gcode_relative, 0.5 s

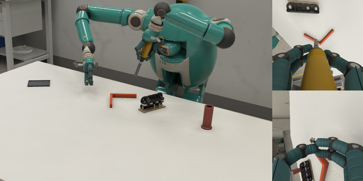R 514 -287 66, 72 47 -51, -37 -36 -86, 0, tips 0 -7 129, 12 5 131, -12 3 129. L 512 -7 253, -5 -34 -94, 89 -45 12, 22, tips 0 20 145, 12 -18 147, -12 -20 147. Base. Camera 2035 654 772, -84 -38 -38, -43 90 5

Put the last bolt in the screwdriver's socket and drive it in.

T1 G91 G1 X-7.7 Y112.4 Z7.8 A-5.9 B-21.1 C24.3 S0.0
T2 G91 G1 X0.0 Y0.0 Z0.0 A0.0 B0.0 C0.0 S6.6
